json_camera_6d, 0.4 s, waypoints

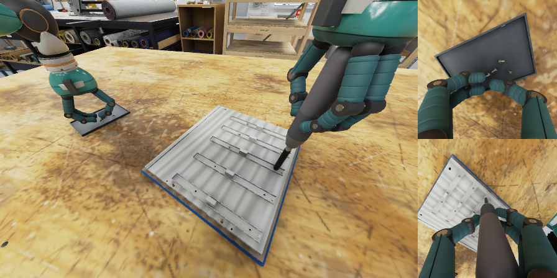R 143 -35 203, -1 74 67, 18 66 -73, 21, tips 0 -18 143, 12 21 146, -12 18 146. L -340 -63 432, 0 70 71, 89 -33 32, 6, tips 0 12 129, 12 -11 130, -12 -11 130. Base. Head 15 45. Camera 277, 0 -71 -71
{"right": {"position": [0.143, -0.035, 0.203], "rotation": [0.984, -0.112, 0.136, 0.176, 0.664, -0.727], "gripper": 0.021, "thumb": [0.000, -0.018, 0.143], "index": [0.012, 0.021, 0.146], "middle": [-0.012, 0.018, 0.146]}, "left": {"position": [-0.340, -0.063, 0.432], "rotation": [-0.460, -0.631, 0.625, 0.888, -0.327, 0.323], "gripper": 0.006, "thumb": [0.000, 0.012, 0.129], "index": [0.012, -0.011, 0.130], "middle": [-0.012, -0.011, 0.130]}, "base": [0.000, 0.000, 0.000], "head": [0.263, 0.786]}

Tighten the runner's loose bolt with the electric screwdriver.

{"right": {"position": [0.143, -0.033, 0.206], "rotation": [0.984, -0.112, 0.136, 0.176, 0.664, -0.727], "gripper": 0.006, "thumb": [0.000, 0.004, 0.132], "index": [0.012, -0.002, 0.136], "middle": [-0.012, 0.004, 0.140]}, "left": {"position": [-0.340, -0.063, 0.432], "rotation": [-0.459, -0.631, 0.625, 0.888, -0.327, 0.323], "gripper": 0.005, "thumb": [0.000, 0.012, 0.129], "index": [0.012, -0.011, 0.130], "middle": [-0.012, -0.011, 0.130]}, "base": [0.000, 0.000, 0.000], "head": [0.261, 0.785]}
